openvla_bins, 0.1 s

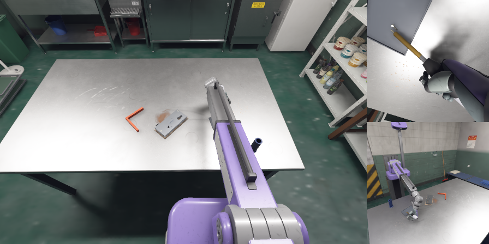R 317 -146 1144, 94 6 33, -32 41 85, 0, tips 36 66 102, 19 31 74, 6 29 74, -8 26 69, -20 27 69. Base. Head 1 55. Camera 894, 0 -57 -82

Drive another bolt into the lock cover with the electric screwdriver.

128 128 128 128 128 128 0 128 128 128 128 128 128 128 128 128 128 128 128 128 128 128 128 128 128 128 128
